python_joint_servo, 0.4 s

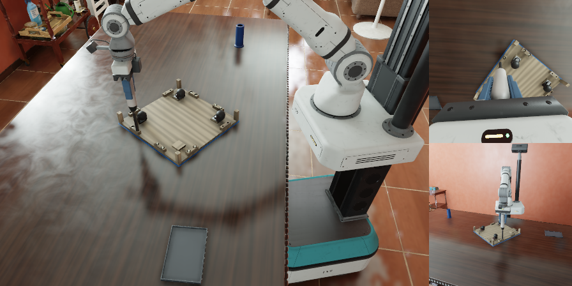R joints 6 45 69 0 66 5, 720 -73 180, 1 0 -100, -19 -98 0, 30. Torso joints 455. Base. Camera 612 829 776, -13 -72 -68, -99 17 0
arm.servo_j([0.110, 0.791, 1.202, 0.002, 1.146, 0.080])
arm.gripper.move(0.030)
torso.move(0.455)
base.move(0.000, 0.000, 0.000)

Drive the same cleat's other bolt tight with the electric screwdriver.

arm.servo_j([0.111, 0.798, 1.204, 0.002, 1.138, 0.079])
arm.gripper.move(0.000)
